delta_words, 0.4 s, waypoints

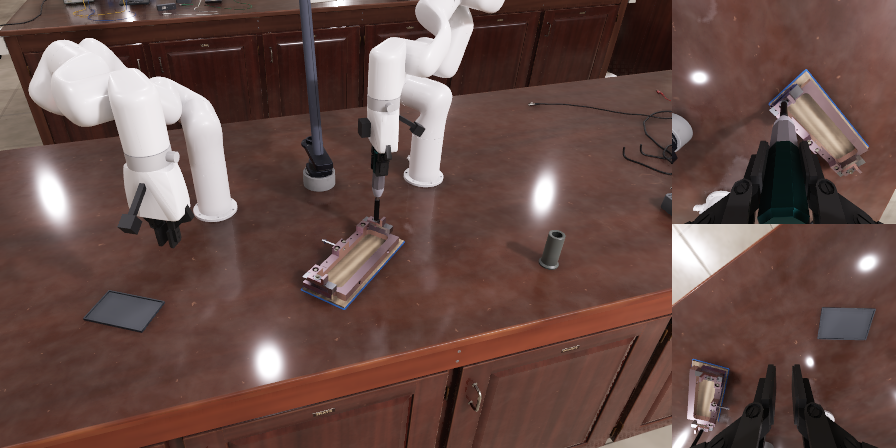R -318 569 777, 0 100 0, -97 0 24, 16. L 106 619 1135, -1 100 -1, 24 -1 -97, 30. Camera 839, 0 58 82, 100 0 0

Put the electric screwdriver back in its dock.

R right 0 ccw 1 L right 5 up 34 near 4 tipaway 1 close 30
